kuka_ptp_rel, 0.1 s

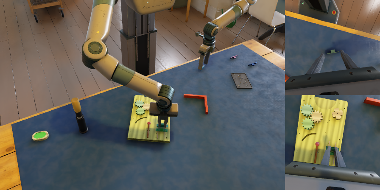R joints 63 36 -92 79 -97 71 -104, 590 -230 805, -17 12 -98, 54 84 1, 17. L joints 35 60 -91 134 35 -76 104, 283 279 795, 0 -1 -100, -39 92 -1, 69. Torso joints 843. Base. Camera 1210 -671 1736, -64 34 -69, 47 88 0

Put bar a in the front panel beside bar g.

R: PTP_REL {A1 -0.09, A2 -0.04, A3 -0.01, A4 -0.12, A5 -0.03, A6 -0.08, A7 -0.08}
R: GRIP(0.0)
